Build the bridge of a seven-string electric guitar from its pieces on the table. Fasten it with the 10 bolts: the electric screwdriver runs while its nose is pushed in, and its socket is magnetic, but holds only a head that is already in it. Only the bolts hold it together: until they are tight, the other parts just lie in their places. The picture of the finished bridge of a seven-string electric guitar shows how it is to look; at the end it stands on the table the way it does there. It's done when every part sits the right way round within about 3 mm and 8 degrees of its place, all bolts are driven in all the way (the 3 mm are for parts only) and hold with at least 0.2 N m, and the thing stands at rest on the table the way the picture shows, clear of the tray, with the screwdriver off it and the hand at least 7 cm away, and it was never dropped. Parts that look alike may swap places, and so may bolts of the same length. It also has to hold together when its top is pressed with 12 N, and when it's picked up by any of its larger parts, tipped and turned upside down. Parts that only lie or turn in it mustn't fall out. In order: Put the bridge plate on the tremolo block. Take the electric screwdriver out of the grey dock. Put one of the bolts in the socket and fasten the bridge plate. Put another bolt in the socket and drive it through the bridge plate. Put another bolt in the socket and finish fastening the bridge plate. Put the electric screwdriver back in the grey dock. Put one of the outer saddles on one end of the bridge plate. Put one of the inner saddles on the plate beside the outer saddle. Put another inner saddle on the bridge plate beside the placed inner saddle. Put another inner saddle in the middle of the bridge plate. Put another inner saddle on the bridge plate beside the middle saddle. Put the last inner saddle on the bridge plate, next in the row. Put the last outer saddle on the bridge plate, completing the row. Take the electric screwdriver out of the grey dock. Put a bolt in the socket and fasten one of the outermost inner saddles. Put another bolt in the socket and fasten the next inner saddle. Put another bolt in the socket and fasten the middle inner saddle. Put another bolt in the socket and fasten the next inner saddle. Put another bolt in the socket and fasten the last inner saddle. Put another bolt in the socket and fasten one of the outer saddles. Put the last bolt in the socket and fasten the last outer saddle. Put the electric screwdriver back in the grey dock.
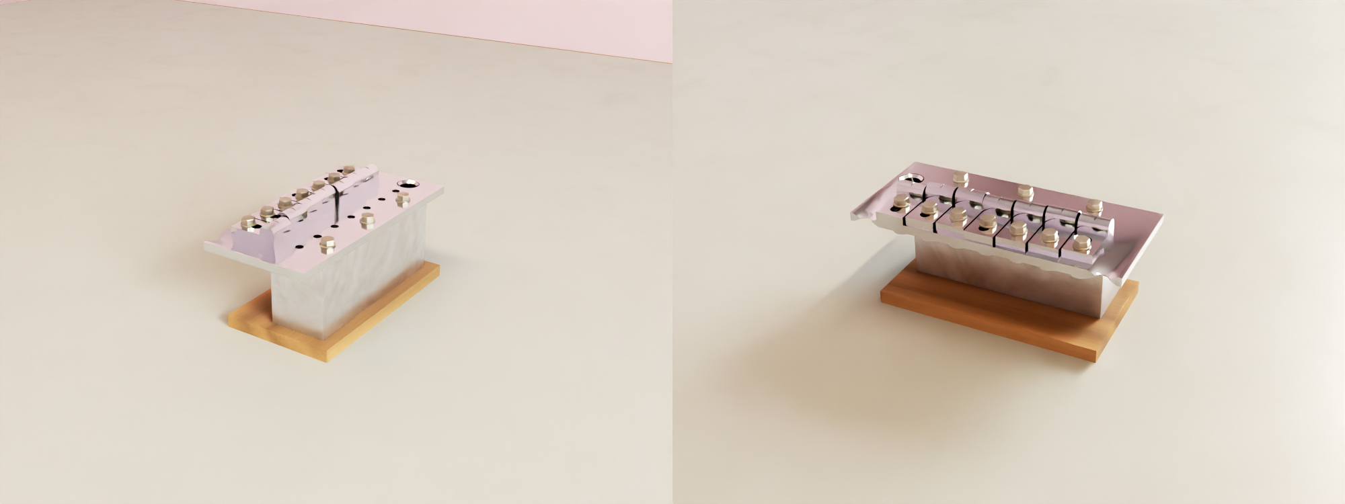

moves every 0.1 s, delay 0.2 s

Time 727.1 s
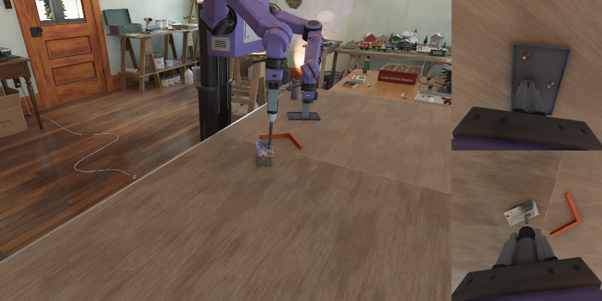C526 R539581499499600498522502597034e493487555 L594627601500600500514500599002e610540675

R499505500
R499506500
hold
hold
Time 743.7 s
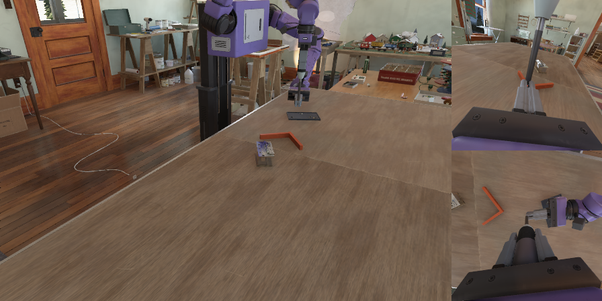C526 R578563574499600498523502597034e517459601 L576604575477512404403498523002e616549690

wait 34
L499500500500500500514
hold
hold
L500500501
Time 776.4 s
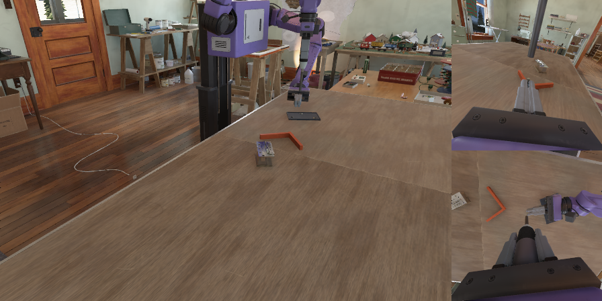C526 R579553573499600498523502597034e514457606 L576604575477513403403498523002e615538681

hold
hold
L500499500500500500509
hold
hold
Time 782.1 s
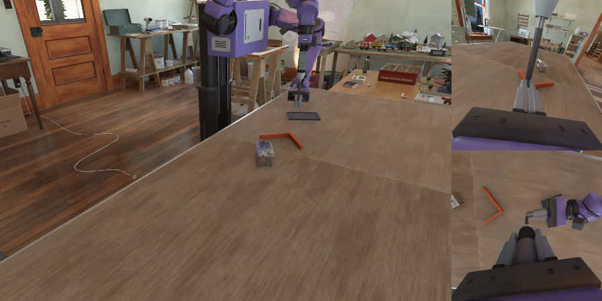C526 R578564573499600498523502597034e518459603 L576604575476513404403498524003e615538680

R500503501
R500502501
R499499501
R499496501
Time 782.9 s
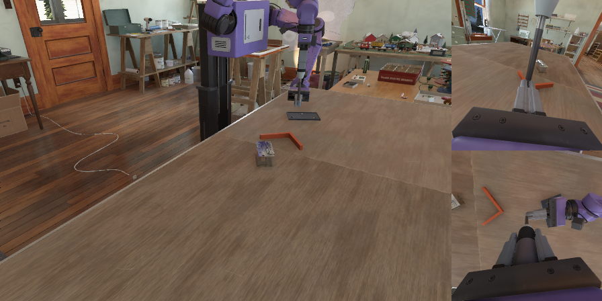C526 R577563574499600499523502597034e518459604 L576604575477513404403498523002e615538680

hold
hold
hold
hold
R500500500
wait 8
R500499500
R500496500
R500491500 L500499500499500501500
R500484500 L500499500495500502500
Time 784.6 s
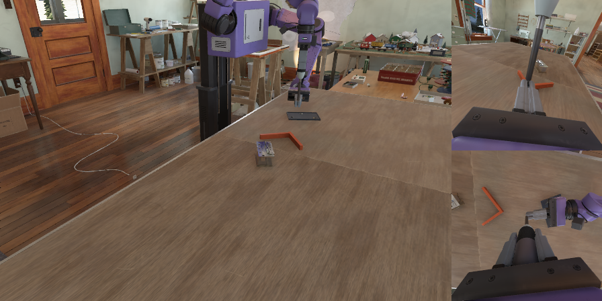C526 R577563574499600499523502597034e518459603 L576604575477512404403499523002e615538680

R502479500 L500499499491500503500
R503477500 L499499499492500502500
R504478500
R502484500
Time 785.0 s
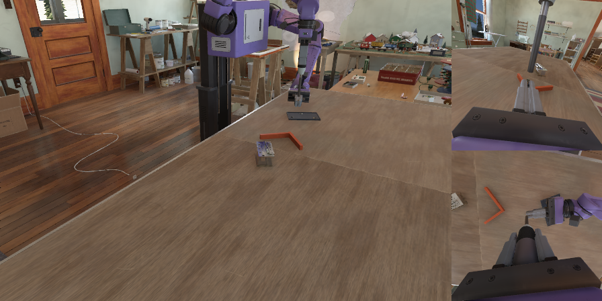C526 R578558573499600498523502597034e516458605 L576604575476505403403498524002e614540681

hold
R500497500
hold
hold
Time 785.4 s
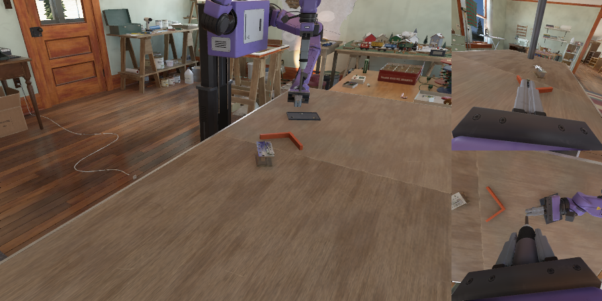C526 R578553573499600498523502597034e514457605 L576604575476503403403498524002e613542680

hold
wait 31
R500500501
R499506501
R498514501
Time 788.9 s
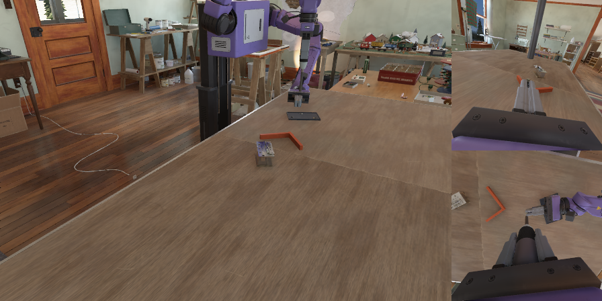C526 R579553573499600498523502597034e514457605 L576604575476503403403498524002e613542680

R497520500
R497522500
R497516500
R498510500
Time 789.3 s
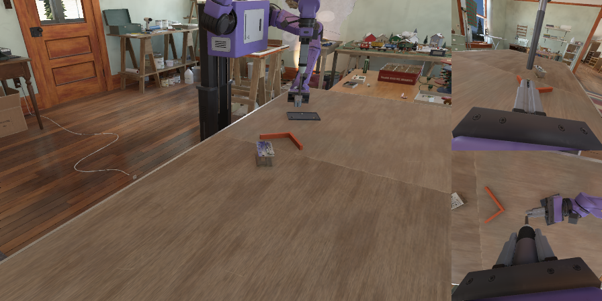C526 R578558573499600498523502597034e515458605 L576604575476503403403498524002e613542680

R499505500
R499504501
R500503501
R500504501
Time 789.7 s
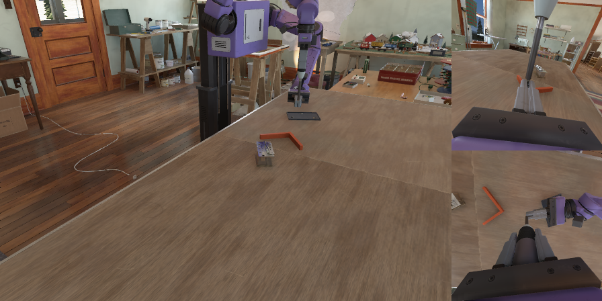C526 R578563573499600498523502597034e517459603 L576604575476504403403498524002e613542680

R499505501
R499505501
L500497500
hold
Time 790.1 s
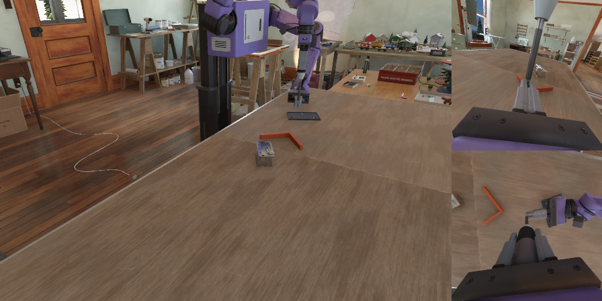C526 R578564573499600498523502597034e518459603 L576604575476504403403498524002e613542680

R500503500500500500500
R499503500
R499499500
R499497500
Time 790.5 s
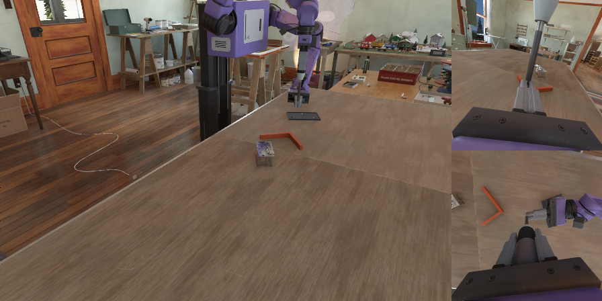C526 R578564573499600499523502597034e518459603 L576604575476504403403498524003e613542680

R499497501 L500498500499499500509
hold
L500500501499500500509
hold
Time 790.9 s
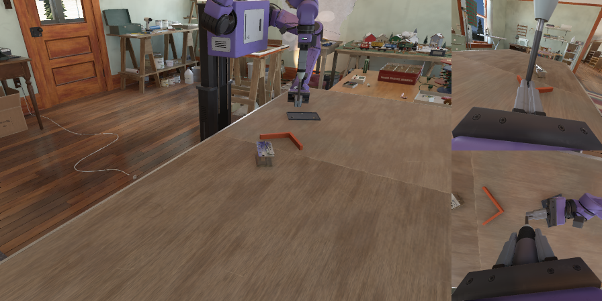C526 R577563573499600498523502597034e518459603 L576604574477504403403498523002e613542680

hold
hold
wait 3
R500499500 L500499500
hold
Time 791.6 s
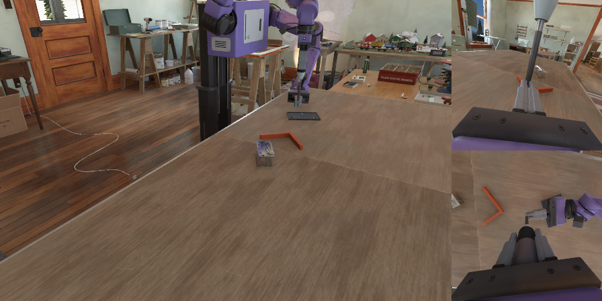C526 R577563573499600499523502597034e518459603 L576604575476503403403498523002e613542680

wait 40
L500500501500500500514
hold
hold
hold
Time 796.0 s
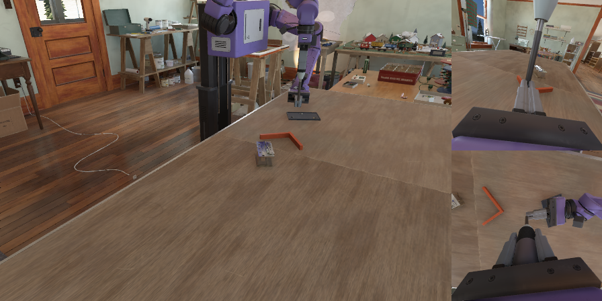C526 R577563573499600499523502597034e518459603 L576604575476503403403498523010e613542680

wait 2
L500499501
R499494500 L502497507501498500500
R498489498501499500500 L505494514501495500500
R495489491501497499500 L507494517503489500500
R491494482502495498500 L508496515504484500500
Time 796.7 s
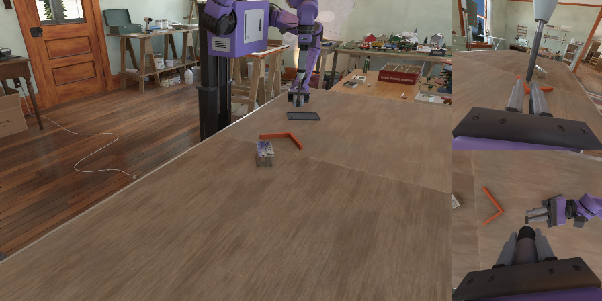C526 R577562573499600499523502597034e517458603 L577603576478504403402498522016e615541682

R487499473503493498500 L508499512506481500500
R484502468503493498500 L508502512508480500500
R483503466502494498500 L508505513509480500500
R483504467502494498500 L509506514510480501497
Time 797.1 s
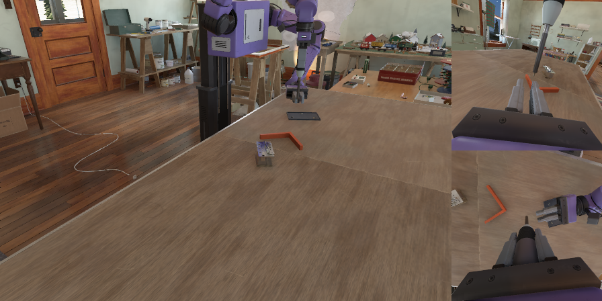C526 R574561566501600502516498599034e512459595 L580602581497509400400497502016e617541686

R483505468501495498500 L509507515512481501496
R483506468501495497500 L508507515513482501497
R484506467501496497500 L508507514514483501500
R483506467501497497500 L508507514515483502500
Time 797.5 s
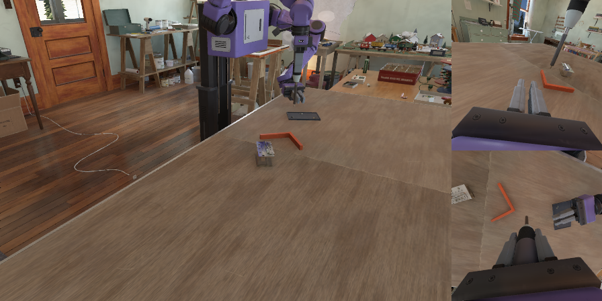C526 R569562555503600504509495599034e509460588 L582604586519521404402497481012e617541686

R484505466500498498500 L507507515516484503500
R485505467499499498500 L506507516517485504500
R485504466 L506507516517486504500
R485504466499500499500 L506507516517487505500
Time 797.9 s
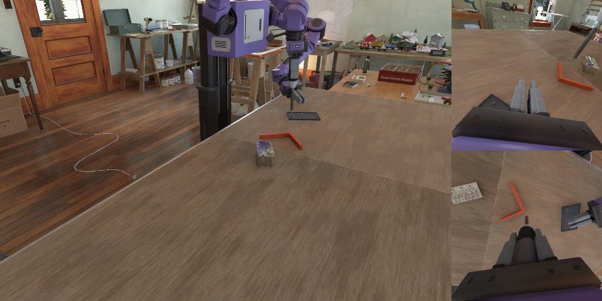C526 R563565543507600506505494600034e504464580 L585606591537538415408501460010e617538684

R484504466499500499500 L505507515518489506500
R483504466498501499500 L504507515518490507500
R483504466498502500500 L504507515519491508500
R483504466498503500500 L505507516519492509500
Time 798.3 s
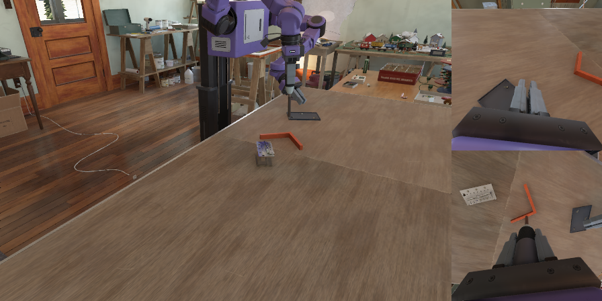C526 R557567530508600505504494600034e501468573 L587609596546558433416505447010e616535682

R484506466498503501500 L505507516518493511500
R484507465498504501500 L504508516518494512500
R483507466498505502500 L502508516518494512500
R484505466498505502500 L501508516517495513500
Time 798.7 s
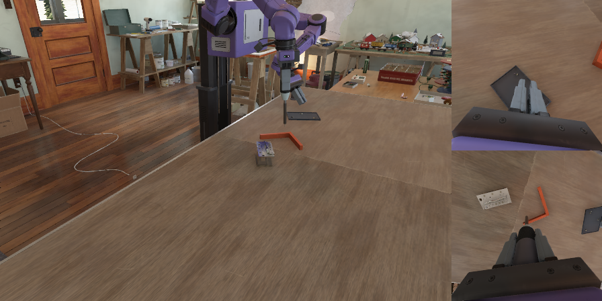C526 R550570516508600502508497600034e499473567 L588611602543578456421510440010e617533683

R484505468498505503500 L500507516517496514500
R484505469498506503500 L500507516516497516500
R485505472498506503500 L501507515515498516500
R486504475499505503500 L501508514514499517500
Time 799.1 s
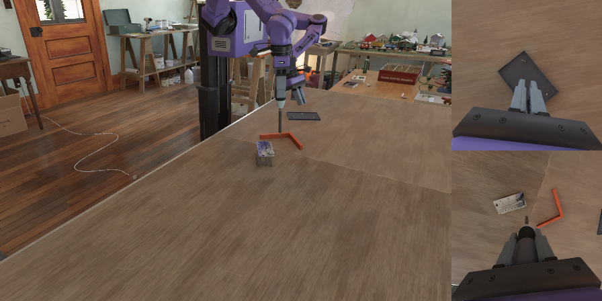C526 R545572503505600500514499599034e500479562 L589614607531592477423510437010e618534685

R489503479499504503500 L499509513513499518500
R491504483499504503500 L498510511512499518500
R495505489499503502500 L498512508508499514500
R497506495 L498514504505500509500
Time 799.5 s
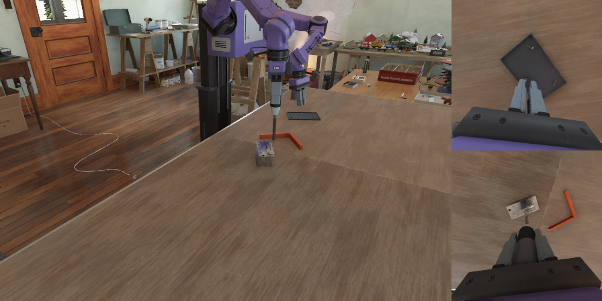C526 R540574494501600499520501598034e502484559 L589617612510599494422504437010e619537688

R499504499500501501500 L499511502
hold
R500499501
hold
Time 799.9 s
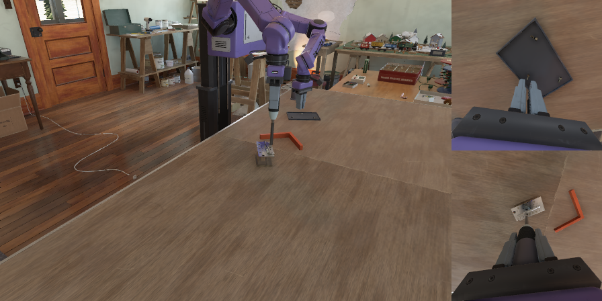C526 R539577492499600499523502597034e503486558 L589621613499600501422500437010e618540688

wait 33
L501501499
L502502498
L502503497
L503504496500501500500
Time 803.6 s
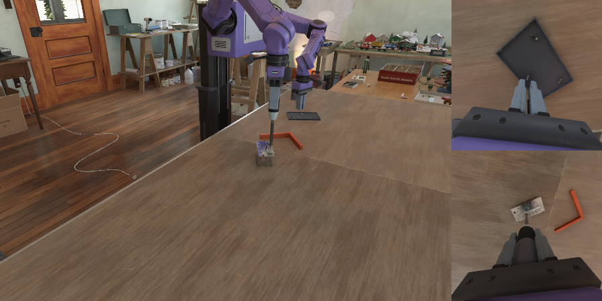C526 R539577492499600499523502597034e503485558 L589621613499600500422500437010e618540687

L503504496
L504504497
L504503497500501500500
L504503496
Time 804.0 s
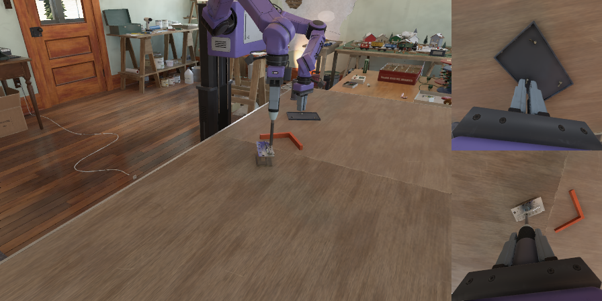C526 R539577492499600499523502597034e503485558 L590622612499600501422500438010e618541686

L503503496
L503503496
L502503498
L501504499
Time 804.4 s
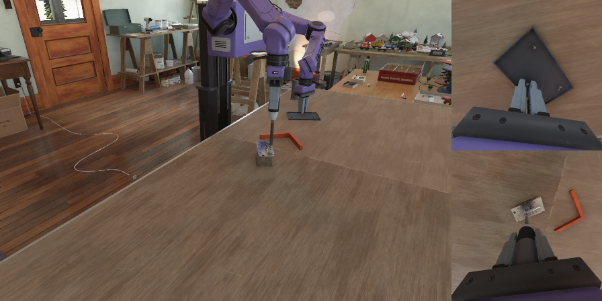C526 R539577492499600499523502597034e503485558 L591624610499600501421500439010e617542685

L500505501
L500505501
L500504501
L500503500
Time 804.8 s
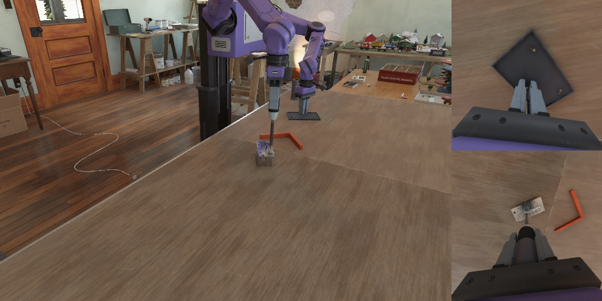C526 R539577492499600499523502597034e503485558 L592625610499600501421500439010e616543685

L500503500
hold
L499503501
hold
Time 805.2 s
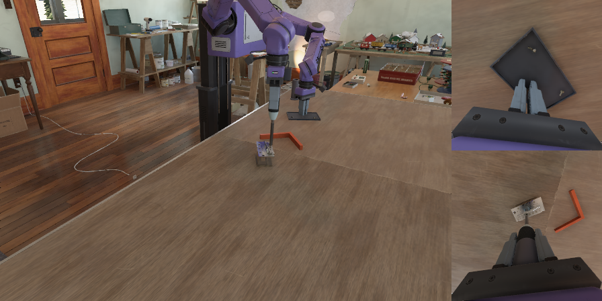C526 R539577492499600499523502597034e503485558 L592627609499600501421500439010e616543685

L500500501
hold
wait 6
L500500500500501500490
hold
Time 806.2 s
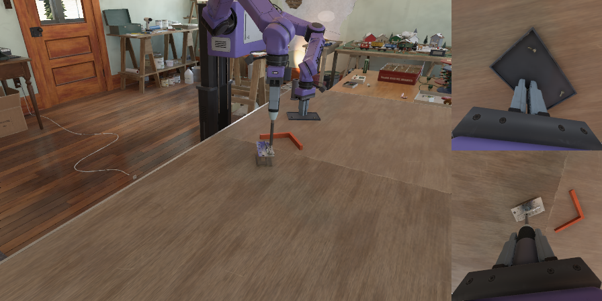C526 R539577492499600499523502597034e503485558 L592627610499600501421500439010e616543685

hold
L500500501
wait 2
L501499499
L504499495
L507498490
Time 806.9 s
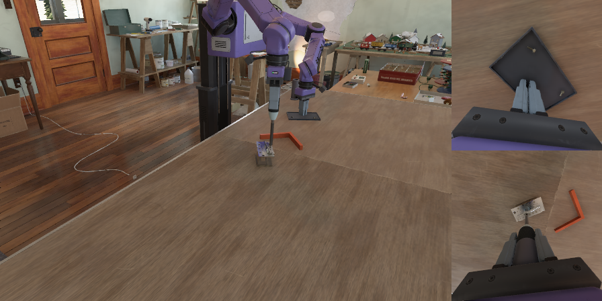C526 R539577492499600499523502597034e503485558 L592627610499600501421500439006e616543685

L508499488
L507499489
L505500494
L502500498499500500514
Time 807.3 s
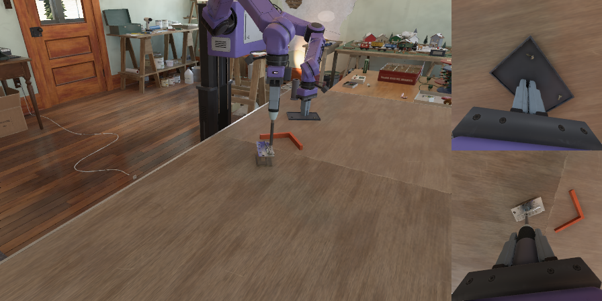C526 R539577492499600499523502597034e503485558 L594627606499600501421500439006e614543682

L500500500499500500504
L500500501
hold
L499500502
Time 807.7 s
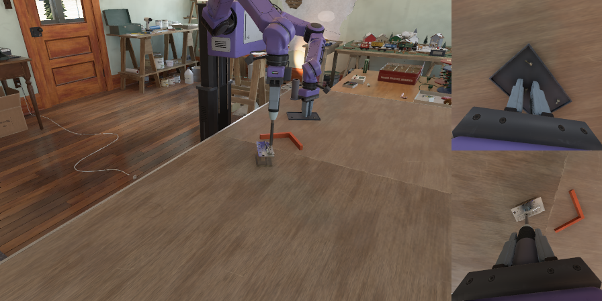C526 R539577492499600499523502597034e503485558 L595627605499600500421499439010e614544682

L496499505
L494499508
L493499510
L493500510
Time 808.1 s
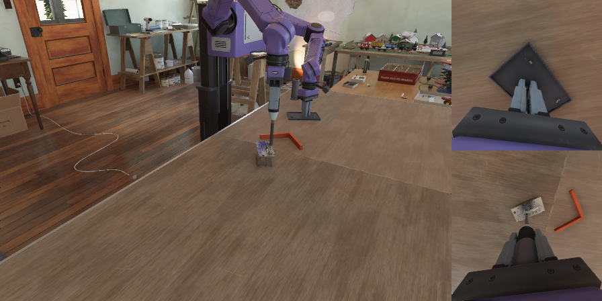C526 R539577492499600499523502597034e503485558 L594627606499600500421499439010e614544682

L494500508
L496500505
L498500503
hold
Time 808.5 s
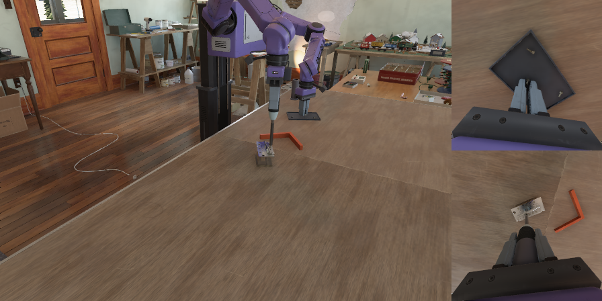C526 R539577492499600499523502597034e503486558 L592627609499600500421499439010e616543684

hold
L500500500500500500503
hold
L500500500500500500494
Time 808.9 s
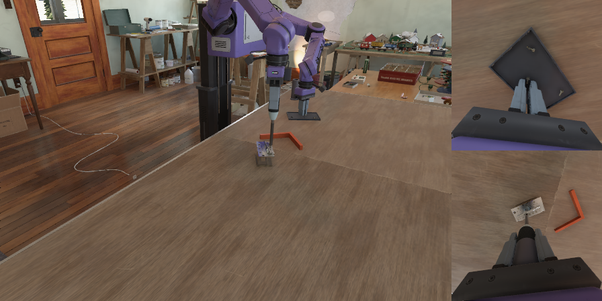C526 R539577492499600499523502597034e503485558 L591627609499600500421499439011e616543685

hold
L500499500
hold
hold
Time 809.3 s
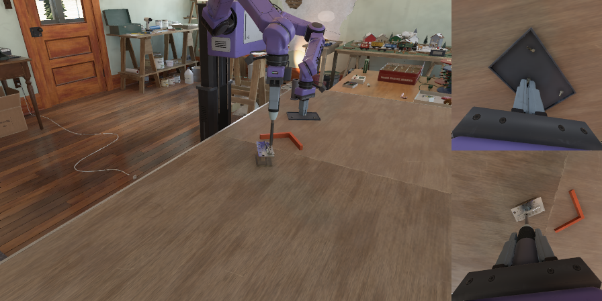C526 R539577492499600499523502597034e503485558 L591627609499600500421499439004e616543685

L501500500
L502500499
L503500498
L503500498
hold
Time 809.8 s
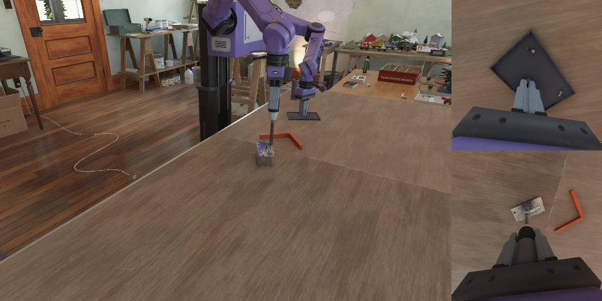C526 R539577492499600499523502597034e503485558 L592627609499600500421499439004e616543684

hold
hold
L499500501500500500495
L499501501
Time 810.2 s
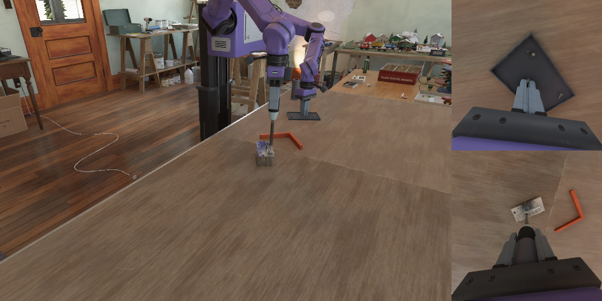C526 R539577492499600499523502597034e503485558 L593627608499600500421499439004e615543684

hold
hold
hold
hold
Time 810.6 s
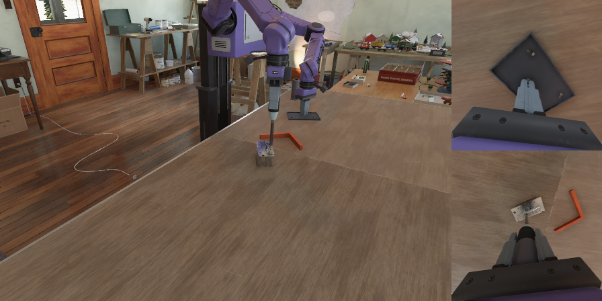C526 R539577492499600499523502597034e503485558 L592627608499600500421499439002e615543684

hold
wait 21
R500500501
R500501501
R500502500
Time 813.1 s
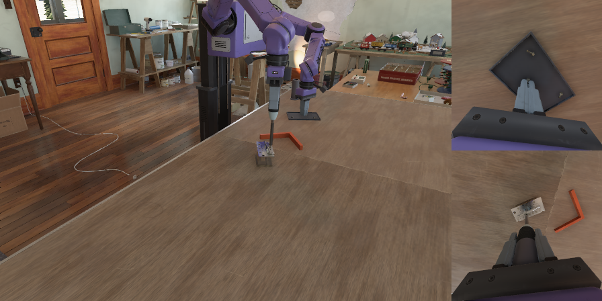C526 R539577492499600499523502597034e503486558 L592627608499600500421499439002e615543684

R499501500
R499501500
R500501501
R500501501
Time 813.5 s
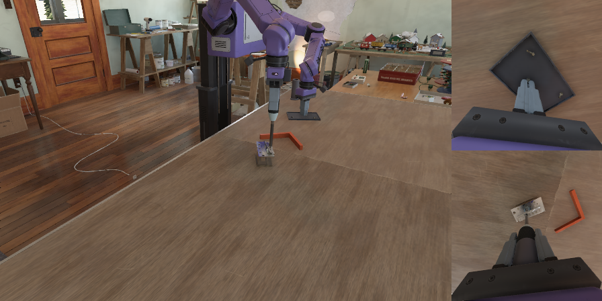C526 R539578492499600499523502597034e503486558 L592627608499600500421499439002e615543684

hold
R500500500
R500500500
R500501500
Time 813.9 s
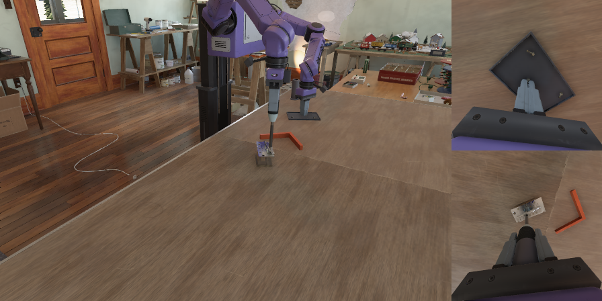C526 R539579492499600498523502597034e503486557 L592627608499600500421499439002e615543684

R500501501
R500501501
hold
R500500501
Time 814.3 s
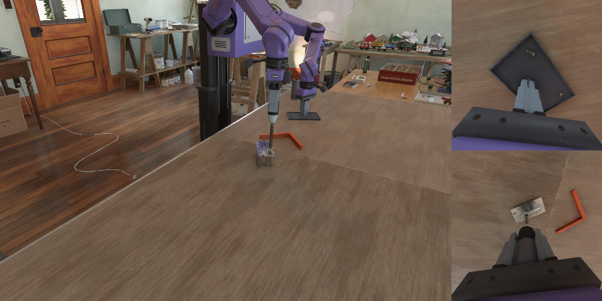C526 R539579492499600499523502597034e503487557 L592627608499600500421499439002e615543684

R500501501
hold
R500499500 L500500500
hold
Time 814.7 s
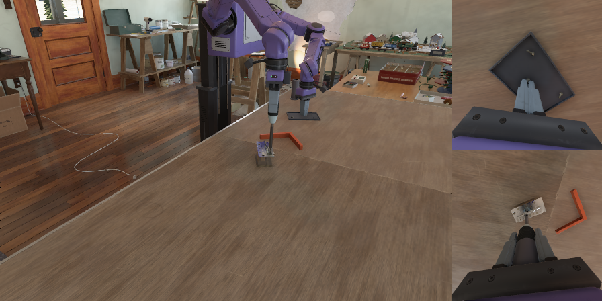C526 R539580492499600498523502597034e503487557 L592627608499600500421499439002e615543684

hold
hold
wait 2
R500499501
hold
